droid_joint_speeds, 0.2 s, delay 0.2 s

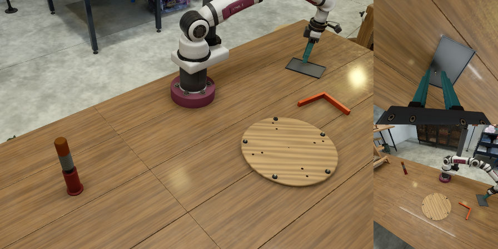R joints -76 67 51 -18 79 -167, 114 517 32, -8 -7 -99, 63 -78 0, 26. Camera 895 -709 867, -59 45 -67, 60 80 1

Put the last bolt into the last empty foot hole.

[-0.01, -0.03, 0.10, 0.04, -0.08, 0.10, 0.85]
